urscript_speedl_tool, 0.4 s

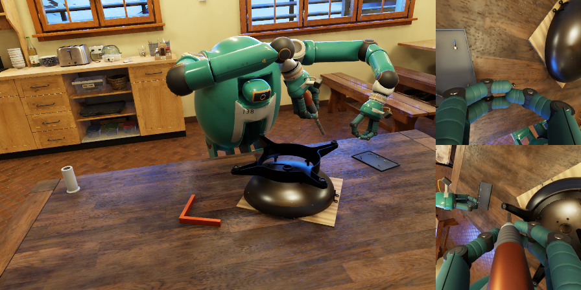R 277 333 954, 46 86 21, -63 49 -60, 18, tips 0 -19 146, 12 16 146, -12 17 146. L 495 505 1093, -43 88 -19, -85 -47 -22, 0, tips 0 5 129, 12 -5 130, -12 -4 130. Base. Camera 614, -3 41 91, 100 8 0

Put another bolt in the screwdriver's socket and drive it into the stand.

speedl(in_tool([-0.056, -0.097, 0.097, 0.52, 0.18, -0.23]), a=5) # right
rq_move(249) # right
set_thumb([0.000, 0.000, 0.000]) # right
set_index([0.000, 0.000, 0.000]) # right
set_middle([0.000, 0.000, 0.000]) # right
speedl(in_tool([-0.006, 0.084, -0.023, -0.44, 0.16, 0.85]), a=5) # left
rq_move(255) # left
set_thumb([0.000, 0.000, 0.000]) # left
set_index([0.000, 0.000, 0.000]) # left
set_middle([0.000, 0.000, 0.000]) # left
set_base([0.000, 0.000, 0.000])
